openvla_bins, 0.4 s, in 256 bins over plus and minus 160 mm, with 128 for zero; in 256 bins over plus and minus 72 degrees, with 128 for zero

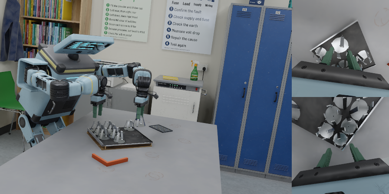R -296 108 1941, -10 98 20, -32 16 -93, 58. L -36 115 1921, -11 97 20, -32 16 -93, 43. Base. Camera 649, 11 -97 -20

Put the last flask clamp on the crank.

128 128 128 128 128 128 133 128 135 129 128 128 128 76 128 128 128
